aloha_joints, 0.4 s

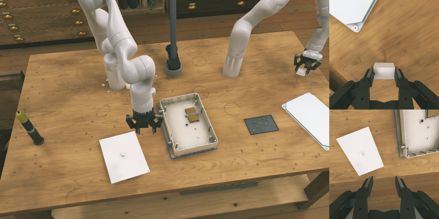R joints 3 30 -18 80 9 69 -28, 554 -204 247, 4 2 -100, 11 99 3, 51. L joints -62 30 16 119 -16 32 122, 167 693 76, 1 1 -100, -54 -84 -1, 44. Camera 1148 -213 1131, -61 8 -79, 14 99 0
[-1.081, 0.524, 0.287, 2.076, -0.273, 0.564, 2.138, 0.51, 0.045, 0.517, -0.319, 1.398, 0.159, 1.208, -0.489, 0.60]

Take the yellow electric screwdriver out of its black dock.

[-0.774, 0.545, 0.394, 2.020, -0.332, 0.638, 1.713, 0.40, -0.053, 0.356, -0.279, 1.451, 0.054, 1.222, -0.592, 0.75]
